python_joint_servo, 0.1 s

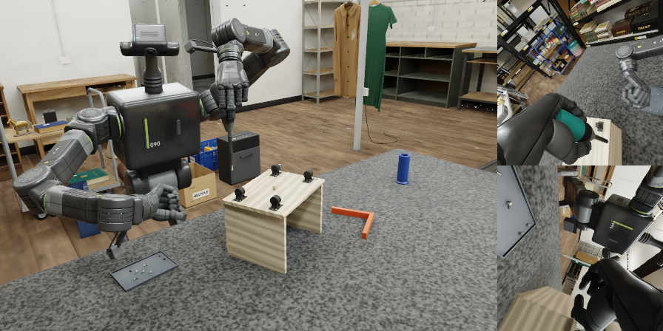R joints 80 42 -67 69 -35 96 17, 515 -134 148, 17 90 -40, -98 19 1, 1, tips 18 35 106, 18 59 108, 6 43 74, -10 40 66, -21 39 59. L joints 142 24 -101 89 108 -67 35, 510 10 372, 0 -1 -100, -86 52 0, 29, tips 13 -21 124, 23 -64 126, 6 -65 125, -10 -43 56, -22 -42 51. Torso joints 190. Base. Camera 1336 -493 600, -77 53 -35, 57 82 -4
right.servo_j([1.390, 0.725, -1.166, 1.201, -0.612, 1.678, 0.302])
right.gripper.move(0.001)
right.move_thumb(0.018, 0.035, 0.106)
right.move_index(0.018, 0.059, 0.108)
right.move_middle(0.006, 0.043, 0.074)
right.move_ring(-0.010, 0.040, 0.066)
right.move_little(-0.021, 0.039, 0.059)
left.servo_j([2.477, 0.422, -1.761, 1.551, 1.888, -1.169, 0.618])
left.gripper.move(0.029)
left.move_thumb(0.013, -0.021, 0.124)
left.move_index(0.023, -0.064, 0.126)
left.move_middle(0.006, -0.065, 0.125)
left.move_ring(-0.010, -0.043, 0.056)
left.move_little(-0.022, -0.042, 0.051)
torso.move(0.190)
base.move(0.000, 0.000, 0.000)

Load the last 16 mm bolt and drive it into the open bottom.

right.servo_j([1.492, 0.735, -1.281, 1.218, -0.772, 1.723, 0.482])
right.move_ring(-0.010, 0.041, 0.066)
right.move_little(-0.021, 0.039, 0.060)
left.servo_j([2.493, 0.590, -1.770, 1.651, 1.897, -1.197, 0.551])
left.gripper.move(0.014)
left.move_thumb(0.015, -0.048, 0.116)
left.move_index(0.022, -0.050, 0.121)
left.move_middle(0.006, -0.052, 0.119)
left.move_little(-0.022, -0.041, 0.051)
